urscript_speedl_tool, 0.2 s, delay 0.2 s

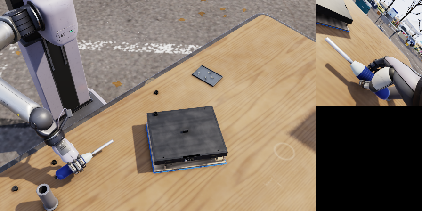R -258 968 563, 11 99 10, 65 1 -76, 31, tips 12 19 104, 17 62 105, 4 63 106, -11 63 103. Base. Camera 1788, 1 77 64, 100 -1 0

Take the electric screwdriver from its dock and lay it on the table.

speedl(in_tool([0.001, -0.001, 0.004, 0.00, 0.00, 0.00]), a=5)
rq_move(204)
set_thumb([0.000, 0.000, 0.000])
set_index([0.000, 0.000, 0.000])
set_middle([0.000, 0.000, 0.000])
set_ring([0.000, 0.000, 0.000])
set_base([0.000, 0.000, 0.00])
